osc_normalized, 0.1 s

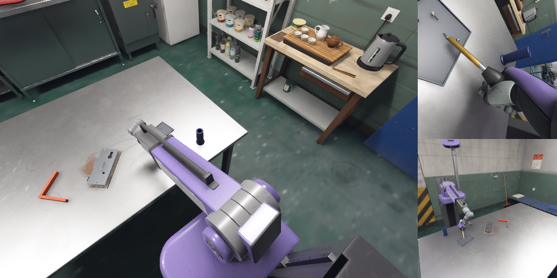R 555 -23 18, -31 20 -93, -15 -98 -16, 0, tips 36 66 101, 19 31 74, 5 29 74, -8 26 69, -20 27 70. Base. Head -38 55. Camera 13 127 894, 45 -35 -82, -61 -79 0

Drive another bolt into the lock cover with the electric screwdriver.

[-0.003, -0.001, -0.008, 0.000, 0.000, 0.000, 1.00, 0.000, 0.000, 0.000, 0.000, 0.000, 0.000, 0.000, 0.000, 0.000, 0.000, 0.000, 0.000, 0.000, 0.000, 0.000, 0.000, 0.000, 0.000, 0.000, 0.000]
